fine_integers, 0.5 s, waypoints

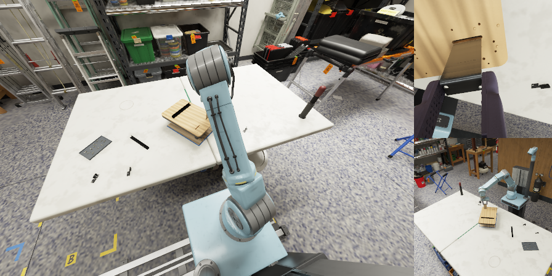R 599 -80 180, -2 3 -100, 56 -83 -3, 38. Base. Camera 11 159 675, 59 -21 -78, -34 -94 0
59856,-7957,18016,-29735,-9070,173,3814,0,0,0

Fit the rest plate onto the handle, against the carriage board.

59838,-7845,17356,-29730,-9069,171,2920,0,-1,0
